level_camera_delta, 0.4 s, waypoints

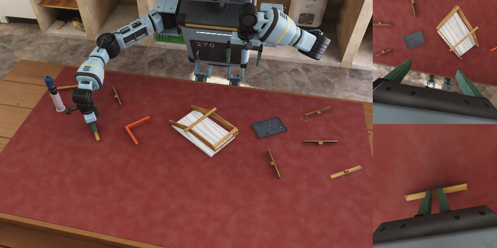R -491 1219 1104, 1 100 0, -40 0 92, 17. L 207 863 1135, 1 100 1, -97 0 23, 110. Base. Camera 1241, -2 74 67, 100 3 0

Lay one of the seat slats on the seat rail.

R581383497500464500493 L500500500
